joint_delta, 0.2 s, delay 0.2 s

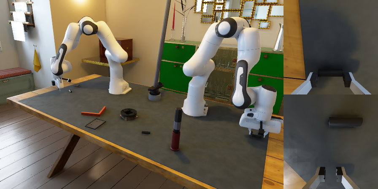R joints -18 31 -27 134 37 23 -54, 383 -738 33, 0 1 -100, 38 92 1, 20. L joints -70 22 -4 147 -2 12 -63, 177 780 28, -3 0 -100, 15 -99 -1, 48. Camera 1394 772 633, -79 -51 -35, -55 83 3

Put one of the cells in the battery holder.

L528367506543487593505493
